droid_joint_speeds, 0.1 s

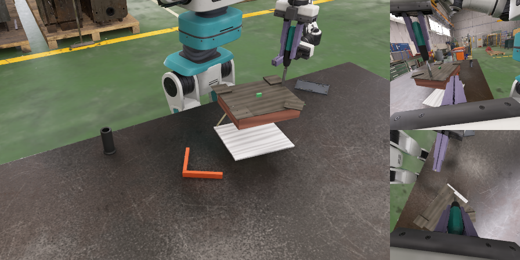R joints 112 18 -102 78 -71 93 -42, 510 -93 317, 1 -8 -100, 99 17 0, 27. L joints 40 52 -65 104 -34 42 -94, 399 11 214, 0 -99 -14, -100 0 0, 2. Torso joints 392. Base. Camera 1111 -1067 802, -60 54 -59, 67 74 0

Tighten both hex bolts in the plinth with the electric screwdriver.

[0.00, 0.00, 0.00, 0.00, 0.00, 0.00, 0.00, 1.00, 0.00, 0.00, 0.00, 0.00, 0.00, 0.00, 0.00, 1.00, 0.000, 0.000, 0.000, 0.00]
